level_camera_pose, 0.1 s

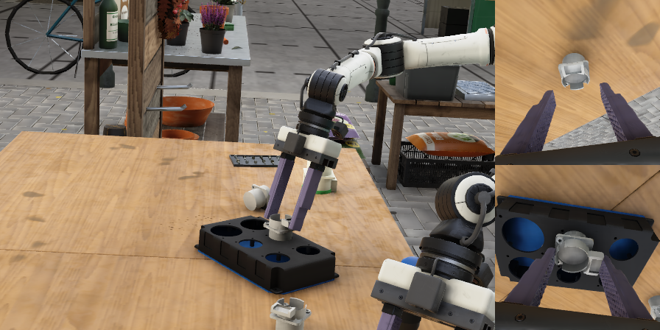R 98 518 1463, -26 94 -23, 62 -2 -79, 61. L 187 503 784, -31 85 -42, 80 0 -60, 63. Base. Camera 1363, 2 27 96, 100 -6 0
R524630616474594477562498421061 L547626446469585458580500440063 B500500500

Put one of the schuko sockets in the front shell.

R525631615473594477562499421051
